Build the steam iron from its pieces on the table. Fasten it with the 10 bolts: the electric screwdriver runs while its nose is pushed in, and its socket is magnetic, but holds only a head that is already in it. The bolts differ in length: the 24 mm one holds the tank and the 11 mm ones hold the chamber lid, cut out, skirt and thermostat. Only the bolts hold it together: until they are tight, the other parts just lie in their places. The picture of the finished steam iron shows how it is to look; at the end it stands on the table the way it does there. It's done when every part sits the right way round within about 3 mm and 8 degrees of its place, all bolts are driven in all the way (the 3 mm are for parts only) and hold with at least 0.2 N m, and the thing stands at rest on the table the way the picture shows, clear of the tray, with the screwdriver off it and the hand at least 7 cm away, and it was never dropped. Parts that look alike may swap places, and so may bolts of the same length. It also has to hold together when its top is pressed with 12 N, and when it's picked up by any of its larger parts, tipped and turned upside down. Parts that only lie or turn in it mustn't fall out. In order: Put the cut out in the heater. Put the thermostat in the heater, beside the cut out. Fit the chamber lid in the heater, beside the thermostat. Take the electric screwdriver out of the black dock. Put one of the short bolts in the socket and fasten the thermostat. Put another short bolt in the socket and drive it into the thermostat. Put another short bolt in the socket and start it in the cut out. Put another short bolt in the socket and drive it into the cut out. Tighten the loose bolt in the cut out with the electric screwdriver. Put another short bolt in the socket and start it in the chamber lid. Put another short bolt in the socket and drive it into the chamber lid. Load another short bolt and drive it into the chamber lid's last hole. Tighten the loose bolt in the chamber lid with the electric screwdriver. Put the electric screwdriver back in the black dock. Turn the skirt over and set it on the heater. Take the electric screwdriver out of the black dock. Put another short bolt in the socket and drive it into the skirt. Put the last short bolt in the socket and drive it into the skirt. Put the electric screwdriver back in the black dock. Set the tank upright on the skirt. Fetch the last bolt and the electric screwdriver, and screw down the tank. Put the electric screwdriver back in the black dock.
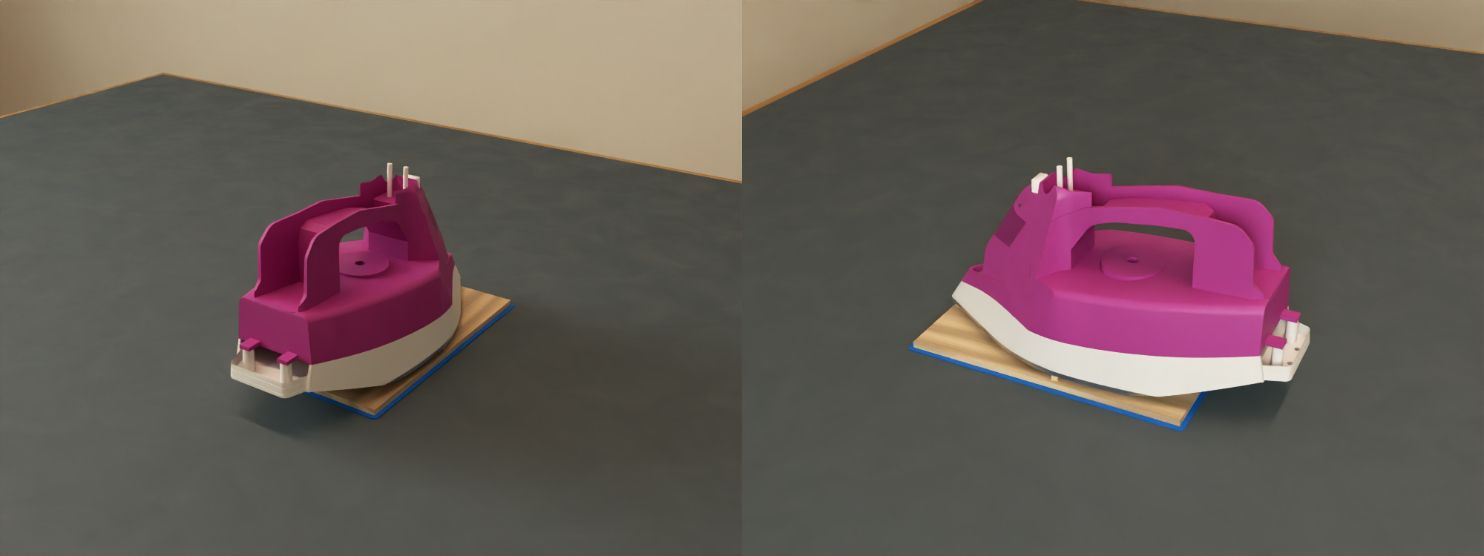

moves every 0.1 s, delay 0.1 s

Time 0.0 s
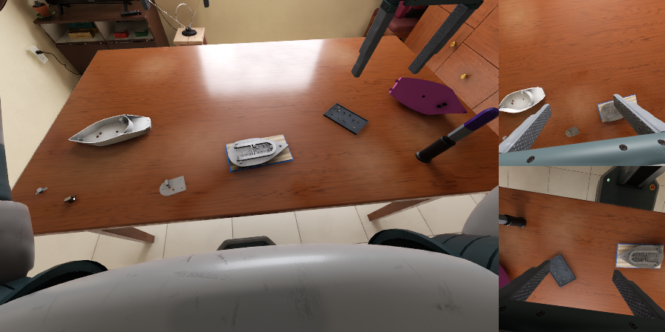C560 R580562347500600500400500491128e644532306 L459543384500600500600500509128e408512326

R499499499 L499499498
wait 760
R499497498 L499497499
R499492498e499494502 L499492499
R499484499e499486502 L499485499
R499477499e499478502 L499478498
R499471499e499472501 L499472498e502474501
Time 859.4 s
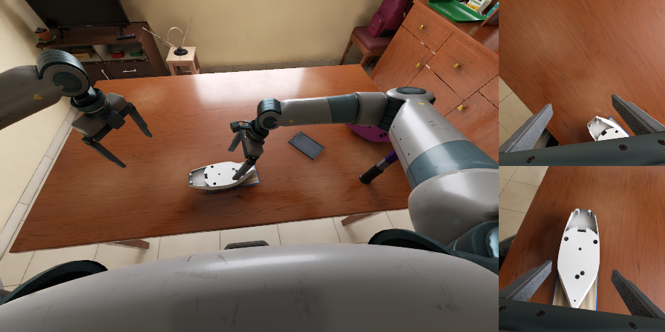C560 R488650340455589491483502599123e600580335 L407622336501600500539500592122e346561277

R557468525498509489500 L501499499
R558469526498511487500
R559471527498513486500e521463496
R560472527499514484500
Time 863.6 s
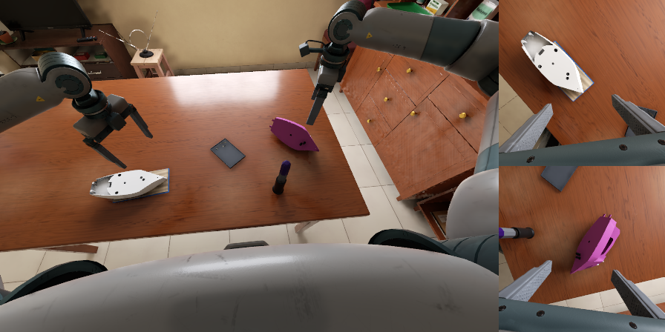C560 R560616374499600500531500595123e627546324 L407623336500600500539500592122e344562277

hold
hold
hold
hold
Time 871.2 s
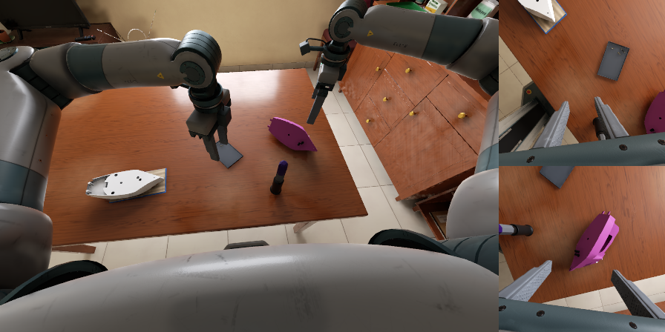C560 R560615374500600500531500595123e628545324 L482610326499600500534500594052e399553328

L568495492500499499500
L569496492500499499500
L569497491
L568501491501499499500
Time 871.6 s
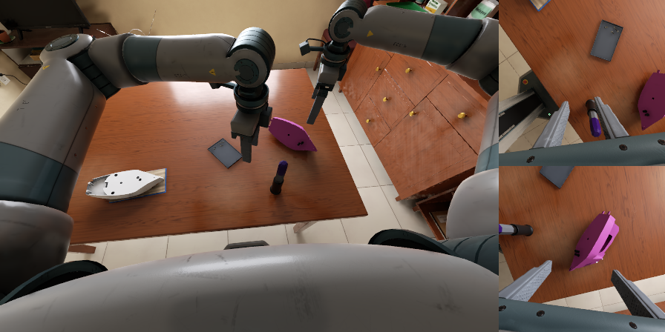C560 R560615374500600500531500595123e628545324 L506609324499600499532501595052e423552335

L562506491
L545515493
L527519495
L510517497
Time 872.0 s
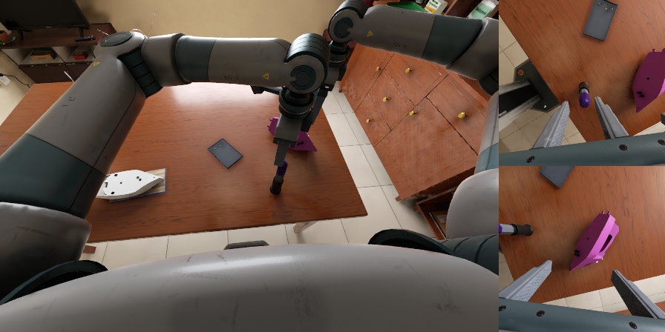C560 R560615374500600500531500595123e628545324 L527610321499600500532501595052e444552337

L502511498
hold
hold
hold
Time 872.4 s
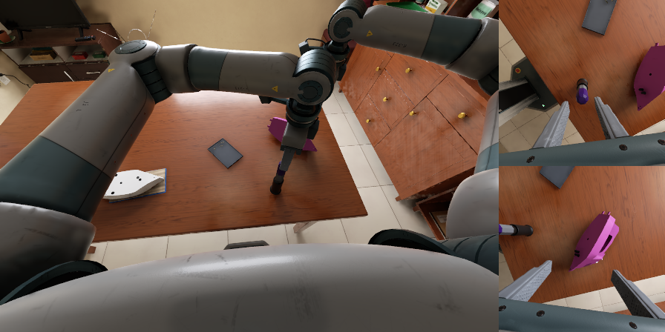C560 R560615374500600500531500595123e628545324 L530615320500600500532500595052e447555337

hold
hold
hold
hold
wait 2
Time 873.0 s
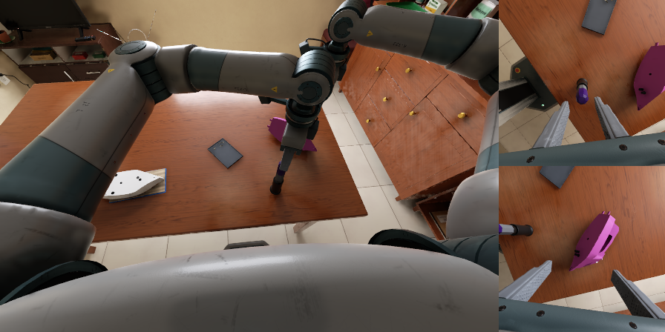C560 R560615374500600500531500595123e628545324 L530615321500600500532500595052e447555337

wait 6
L499503499
L497510500
L496519500500500499500
L496529500
L497536500
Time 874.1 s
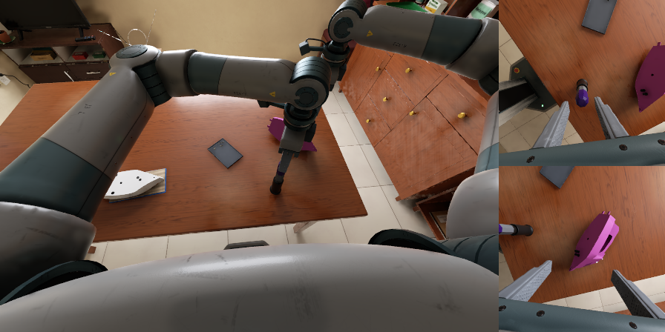C560 R560615374500600500531500595123e628545324 L529619321501600500531500595052e446557337

L498540499
L499541499
L500539499
L500533499
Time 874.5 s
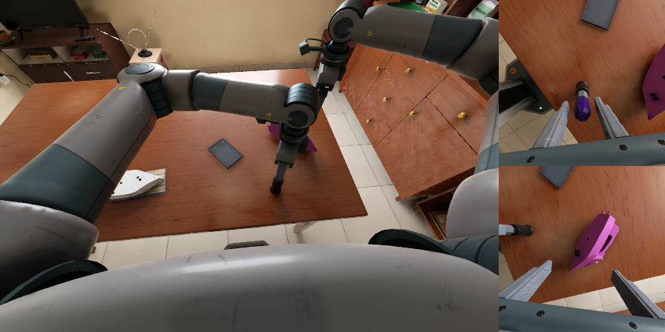C560 R560615374500600500531500595123e628545324 L529633321501600500532500595052e445565336

L499526499
L499519500
L499516499
L499512499
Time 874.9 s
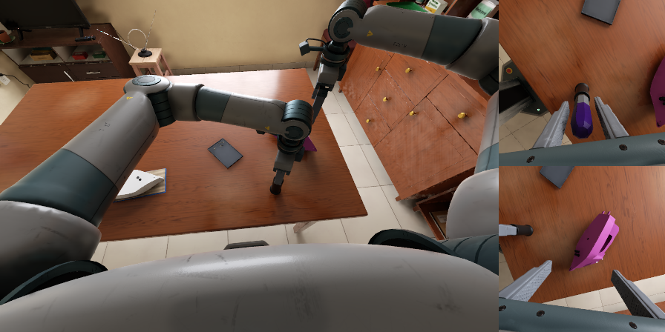C560 R560615374500600500531500595123e628545324 L529642321501600500532500595052e445571334

hold
hold
hold
hold
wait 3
